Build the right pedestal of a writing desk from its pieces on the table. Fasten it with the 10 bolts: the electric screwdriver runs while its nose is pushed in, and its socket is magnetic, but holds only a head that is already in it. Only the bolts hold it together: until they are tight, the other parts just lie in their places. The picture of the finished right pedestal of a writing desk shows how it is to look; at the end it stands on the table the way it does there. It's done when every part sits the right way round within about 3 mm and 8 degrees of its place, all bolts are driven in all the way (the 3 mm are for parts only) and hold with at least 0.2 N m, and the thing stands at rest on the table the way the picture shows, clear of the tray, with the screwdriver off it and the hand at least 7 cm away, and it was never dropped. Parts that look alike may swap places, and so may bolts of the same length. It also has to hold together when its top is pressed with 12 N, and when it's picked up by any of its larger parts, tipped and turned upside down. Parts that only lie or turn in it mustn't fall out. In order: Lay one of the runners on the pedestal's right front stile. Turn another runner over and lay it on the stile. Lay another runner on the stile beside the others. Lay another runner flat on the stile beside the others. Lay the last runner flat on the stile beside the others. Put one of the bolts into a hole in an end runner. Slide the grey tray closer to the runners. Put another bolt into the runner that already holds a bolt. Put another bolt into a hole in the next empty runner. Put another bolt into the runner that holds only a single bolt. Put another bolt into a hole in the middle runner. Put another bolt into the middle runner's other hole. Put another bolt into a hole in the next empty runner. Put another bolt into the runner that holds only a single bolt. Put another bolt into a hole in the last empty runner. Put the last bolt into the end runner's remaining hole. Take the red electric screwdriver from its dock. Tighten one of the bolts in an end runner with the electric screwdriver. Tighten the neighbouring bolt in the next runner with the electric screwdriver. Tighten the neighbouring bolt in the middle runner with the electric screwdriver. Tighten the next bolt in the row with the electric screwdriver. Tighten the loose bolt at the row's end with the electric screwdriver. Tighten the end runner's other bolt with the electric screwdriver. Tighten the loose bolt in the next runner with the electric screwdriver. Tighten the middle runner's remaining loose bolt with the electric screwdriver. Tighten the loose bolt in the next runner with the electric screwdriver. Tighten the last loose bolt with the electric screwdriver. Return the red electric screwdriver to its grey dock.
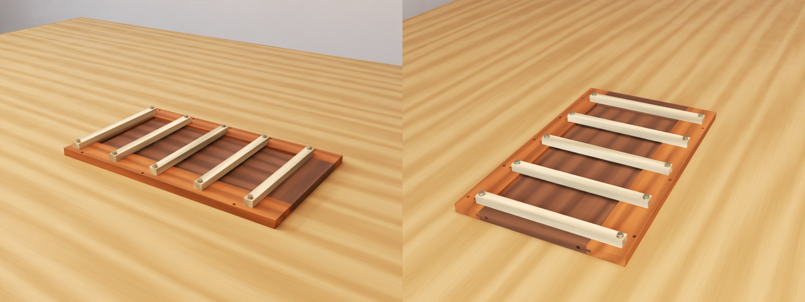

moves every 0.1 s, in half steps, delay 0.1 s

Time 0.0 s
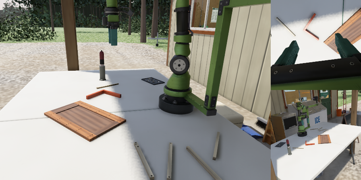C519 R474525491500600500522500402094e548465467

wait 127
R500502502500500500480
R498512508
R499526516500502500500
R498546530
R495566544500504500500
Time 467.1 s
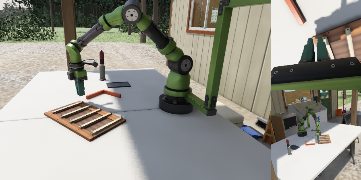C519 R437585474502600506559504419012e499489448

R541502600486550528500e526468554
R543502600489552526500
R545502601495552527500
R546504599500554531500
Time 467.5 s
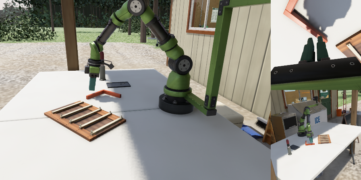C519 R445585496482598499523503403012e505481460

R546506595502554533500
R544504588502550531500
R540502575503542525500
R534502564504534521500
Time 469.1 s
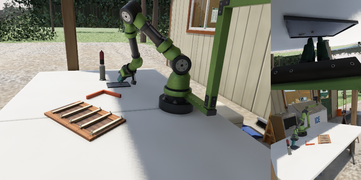C519 R478589551452565559422500437012e496490472

hold
hold
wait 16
R500502500
R500504502500500498500
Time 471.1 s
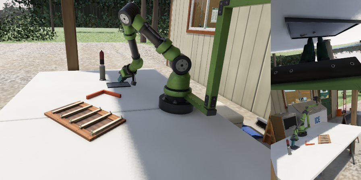C519 R478589552452564560422499438012e495491472

R500506502
R500506502
R500508500
R500508500
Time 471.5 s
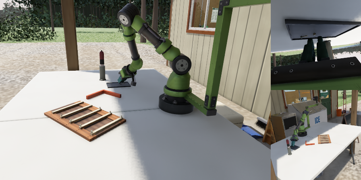C519 R478591552453565560422500438012e494492472

R500508500
R500508500
R500510500
R500510500
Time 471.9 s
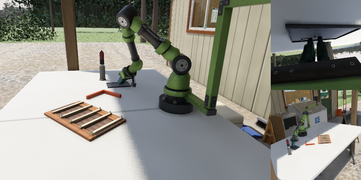C519 R478592552453565560422500438012e492494472

R500508500500500500488
R500500500
hold
R500500500
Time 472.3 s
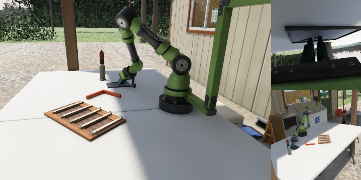C519 R478593552453564560422500438012e492495472

hold
hold
hold
hold
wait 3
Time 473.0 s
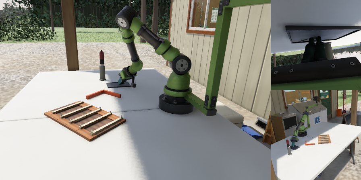C519 R478593552453565560422500438006e492494472

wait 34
R500496500
R500490500e500498488
R497480495498496498500e506492481
R494474487497492495500
R485476471492480490500
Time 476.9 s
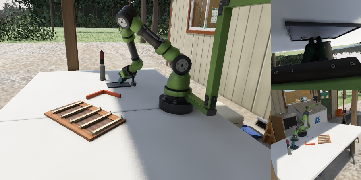C519 R478591552452565559422500437006e492494470

R476482455487464483500
R466488436484446476500
R460492423483434472500
R462496415485428471500
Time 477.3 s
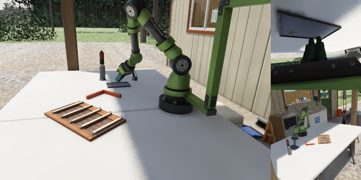C519 R473587542448575541441502420006e504482471

R466500416490426469500e536476513
R470502415494426468500
R474502415496426467500
R474502413503426466500
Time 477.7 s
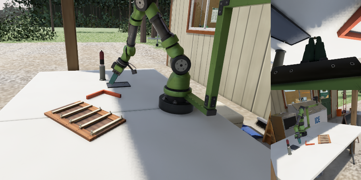C519 R466586524454589507491504400006e512477473

R476500414507426467500
R478500414511426467500
R482500417516426471500e482512446
R484502417520426473500
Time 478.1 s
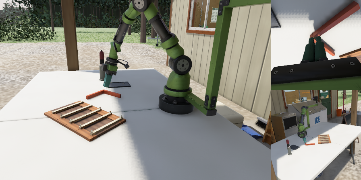C519 R461586506478597492545503411006e509478465

R486502418523426476500
R485502420527426479500
R487500420528426483500
R489500420529426487500
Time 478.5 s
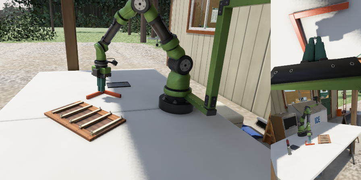C519 R457586489498600503586503449006e508480452

R491500421532428492500e528504428
R493498421533428498500
R493498421532428502500
R495498422532428504500
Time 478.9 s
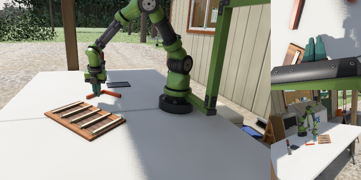C519 R455586472496596526600503502006e514481438

R496500426531432508500
R496504438525444507500e547514440
R497508453521460506500
R499510473513476505500
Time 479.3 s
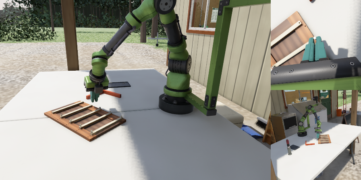C519 R454586456475588540587502550006e525482425

R500508488506490501500
R499504496502498500500
hold
hold
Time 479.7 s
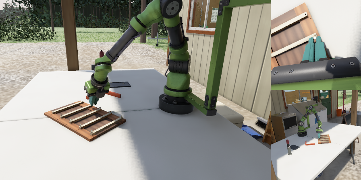C519 R454587453469585543581500559006e527485420

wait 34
R500502502
R497502505
R494504509
R492504509500498500500
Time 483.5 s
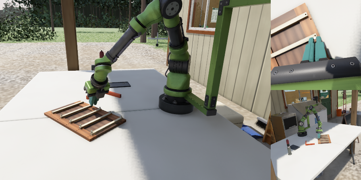C519 R454588453469585543581500559006e527485420

R493504507
R497504504
hold
R500502500
